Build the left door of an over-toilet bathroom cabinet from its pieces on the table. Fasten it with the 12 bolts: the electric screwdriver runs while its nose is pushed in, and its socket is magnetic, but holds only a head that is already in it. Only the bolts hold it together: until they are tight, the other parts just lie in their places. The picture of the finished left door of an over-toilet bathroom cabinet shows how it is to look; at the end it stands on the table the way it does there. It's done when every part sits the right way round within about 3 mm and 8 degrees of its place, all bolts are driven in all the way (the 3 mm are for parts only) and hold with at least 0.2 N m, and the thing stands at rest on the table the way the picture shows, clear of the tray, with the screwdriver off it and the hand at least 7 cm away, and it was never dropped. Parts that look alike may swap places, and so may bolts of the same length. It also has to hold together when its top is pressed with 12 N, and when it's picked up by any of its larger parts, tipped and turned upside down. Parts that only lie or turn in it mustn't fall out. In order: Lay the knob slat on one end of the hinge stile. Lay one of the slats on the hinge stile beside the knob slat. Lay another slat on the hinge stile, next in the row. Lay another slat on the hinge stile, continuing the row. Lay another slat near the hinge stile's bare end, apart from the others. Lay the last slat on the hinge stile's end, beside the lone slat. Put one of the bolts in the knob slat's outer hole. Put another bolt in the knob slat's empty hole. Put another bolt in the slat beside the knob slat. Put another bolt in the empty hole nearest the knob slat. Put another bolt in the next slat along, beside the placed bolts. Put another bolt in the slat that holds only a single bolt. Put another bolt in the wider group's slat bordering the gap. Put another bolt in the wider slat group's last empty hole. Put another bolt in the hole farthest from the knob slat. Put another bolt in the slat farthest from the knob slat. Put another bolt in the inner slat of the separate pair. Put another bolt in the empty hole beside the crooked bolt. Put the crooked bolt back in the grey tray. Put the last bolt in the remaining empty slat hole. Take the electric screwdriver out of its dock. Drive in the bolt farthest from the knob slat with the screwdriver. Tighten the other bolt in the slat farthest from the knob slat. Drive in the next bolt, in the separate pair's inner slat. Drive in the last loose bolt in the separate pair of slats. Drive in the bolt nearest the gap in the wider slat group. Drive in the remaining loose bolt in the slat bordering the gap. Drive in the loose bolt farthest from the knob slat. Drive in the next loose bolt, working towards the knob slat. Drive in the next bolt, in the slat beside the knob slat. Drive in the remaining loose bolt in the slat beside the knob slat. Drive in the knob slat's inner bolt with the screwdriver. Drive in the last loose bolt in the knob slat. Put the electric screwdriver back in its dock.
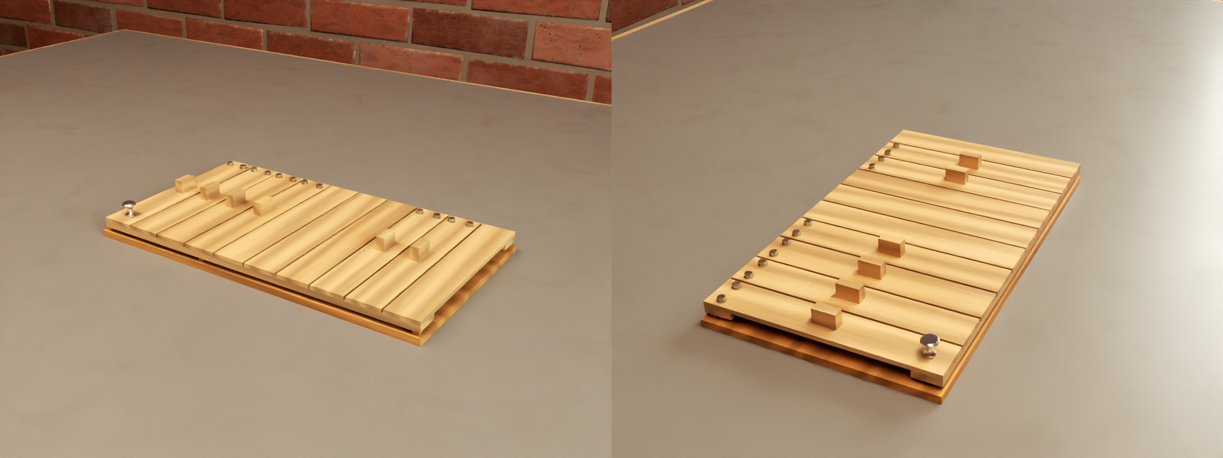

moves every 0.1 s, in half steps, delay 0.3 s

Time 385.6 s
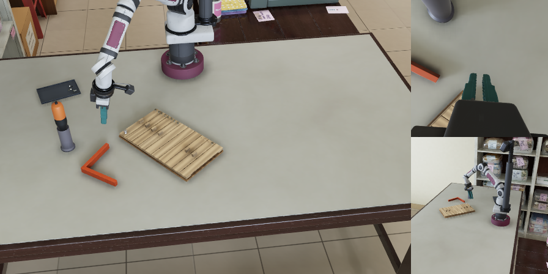C542 R408770567486597519500481598010

R425506575495500493500
R430508579495500493500
R436508582493500493500
R437506586493498493500
R440506589493498496500
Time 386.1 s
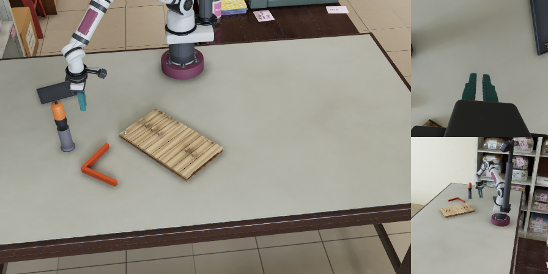C542 R387772586495599514498486599010

R444506590493500496500
R449506591493500496500
R453506595493498499500
R461506589494498500500
R471506573494500500500
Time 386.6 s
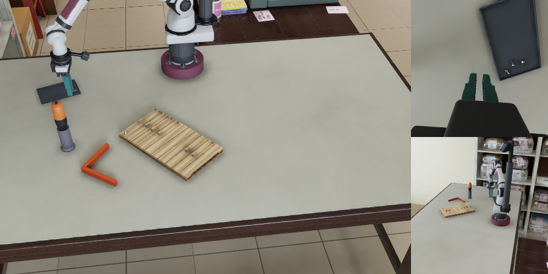C542 R372774610501600506497494600010

R480506552497500500500
R489504530
R495502514500500500500
hold
hold
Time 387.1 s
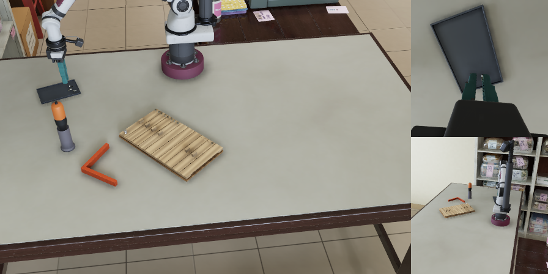C542 R363775629501600500496500600010

R500500500
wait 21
R501504501
R503508500
R503518500500502500500
R504526501
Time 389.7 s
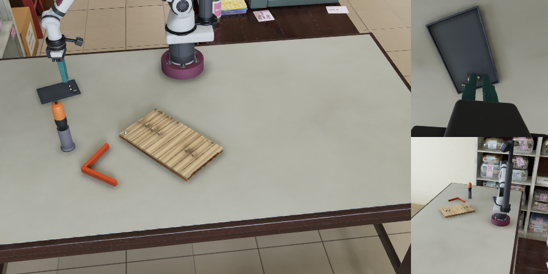C542 R363776630501600500496500600010

R504524501500502500500
R503516500
R500512500
R499510499
R499510499
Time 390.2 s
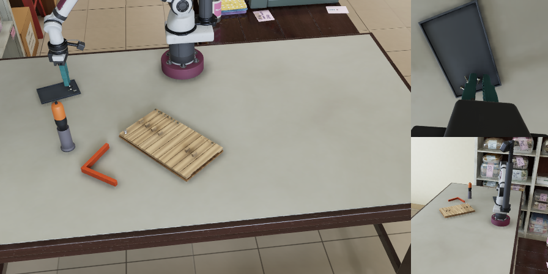C542 R364780630501600500497500600010

R500508500
R500506500
hold
R500502500500500500490
hold
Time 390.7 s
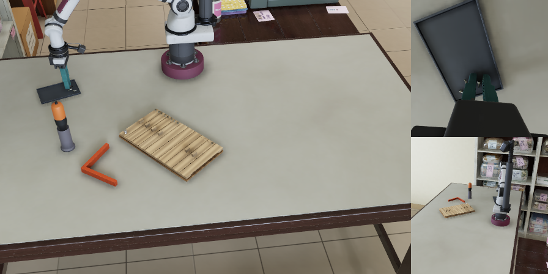C542 R364783630501600500497500600010

hold
hold
hold
hold
hold
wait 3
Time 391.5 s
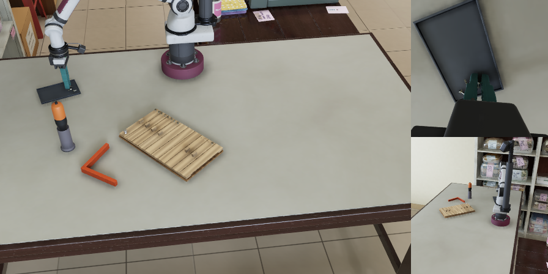C542 R364783630501600500497500600006

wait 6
R501500501
R501494501
R500486500500512500500
R501480501500530500500
R501480501500548500500
R503486503500562500500
R504496501501568499500
